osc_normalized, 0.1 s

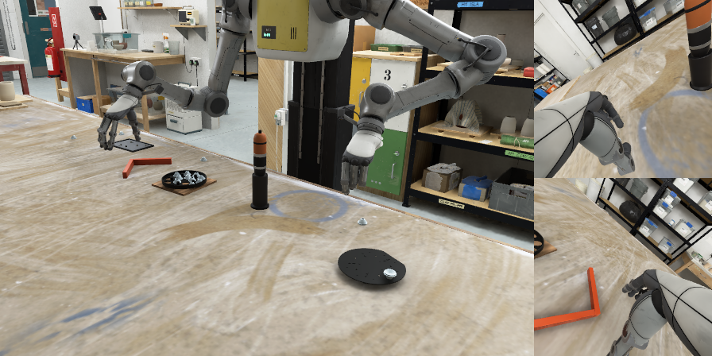R 550 -291 72, 0 0 -100, 99 14 0, 104, tips 9 -10 133, 25 112 135, 7 113 135, -11 113 131. L 387 456 62, 6 -4 -100, -95 -32 -4, 17, tips 16 -28 122, 18 -74 123, 7 -47 80, -10 -43 71. Base. Camera 1237 966 457, -69 -63 -35, -68 74 1

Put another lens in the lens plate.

[0.000, 0.000, 0.000, 0.000, 0.000, 0.000, -1.00, 0.000, 0.000, 0.000, 0.000, 0.000, 0.000, 0.000, 0.000, 0.000, 0.000, 0.000, 0.000, 0.010, 0.046, -0.032, 0.020, 0.009, 0.000, 0.68, 0.000, 0.000, 0.000, 0.000, 0.000, 0.000, 0.000, 0.000, 0.000, 0.000, 0.000, 0.000, 0.000, 0.000, 0.000]
